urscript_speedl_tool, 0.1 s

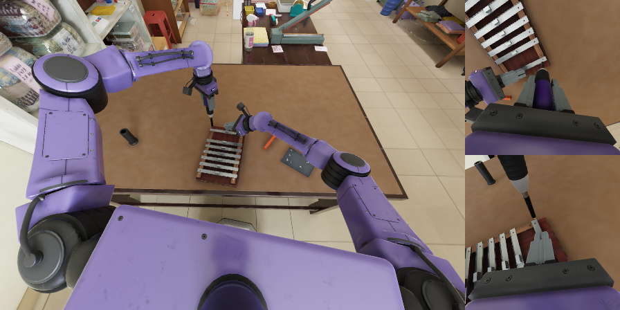R -25 627 505, -74 58 36, 44 0 90, 2. L -104 501 525, 1 100 1, -69 0 73, 31. Base. Camera 701, 0 88 48, 100 0 0

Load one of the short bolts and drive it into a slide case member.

speedl(in_tool([-0.013, 0.002, 0.011, 0.00, 0.00, 0.00]), a=5) # right
rq_move(239) # right
speedl(in_tool([0.000, 0.000, 0.015, 0.00, 0.00, 0.00]), a=5) # left
rq_move(198) # left
set_base([0.000, 0.000, 0.00])
